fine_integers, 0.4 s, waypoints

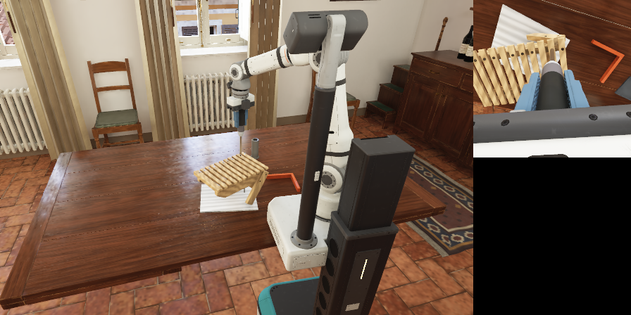R 409 273 325, 0 0 -100, 43 -90 0, 31. Base. Camera -795 508 874, 85 -15 -50, -18 -98 0
40907,27255,32485,-30615,-6893,17,3086,0,0,0

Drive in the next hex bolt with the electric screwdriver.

40776,27205,32543,-30613,-6894,14,48,-9,0,0
